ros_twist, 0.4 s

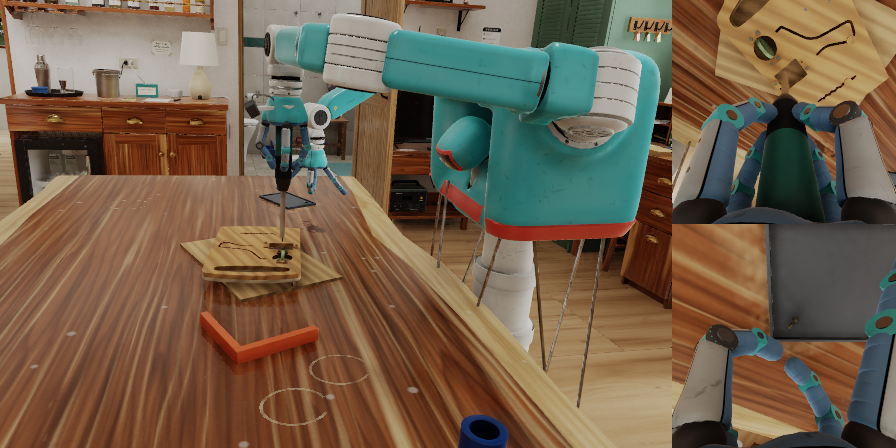R 359 -500 794, 0 0 -100, -20 -98 0, 7, tips 0 -10 111, 93 0 111, 0 10 111, -92 0 112. L 451 -51 965, 1 0 -100, 100 4 1, 24, tips 0 19 122, 17 0 122, 0 -19 123, -21 0 123. Base. Camera 477 953 1166, -12 -95 -30, -99 12 5

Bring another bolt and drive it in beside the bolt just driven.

right_twist: {linear: {x: 0.000, y: 0.000, z: 0.000}, angular: {x: 0.00, y: 0.00, z: 0.00}}
right_gripper: {position: 0.007}
right_thumb: {thumb_x: 0.000, thumb_y: 0.000, thumb_z: 0.000}
right_index: {index_x: 0.000, index_y: 0.000, index_z: 0.000}
right_middle: {middle_x: 0.000, middle_y: 0.000, middle_z: 0.000}
right_ring: {ring_x: 0.000, ring_y: 0.000, ring_z: 0.000}
left_twist: {linear: {x: -0.063, y: -0.043, z: -0.012}, angular: {x: 0.00, y: 0.00, z: 0.00}}
left_gripper: {position: 0.009}
left_thumb: {thumb_x: 0.000, thumb_y: 0.000, thumb_z: 0.000}
left_index: {index_x: 0.000, index_y: 0.000, index_z: 0.000}
left_middle: {middle_x: 0.000, middle_y: 0.000, middle_z: 0.000}
left_ring: {ring_x: 0.000, ring_y: 0.000, ring_z: 0.000}
cmd_vel: {linear: {x: 0.000, y: 0.000}, angular: {z: 0.000}}
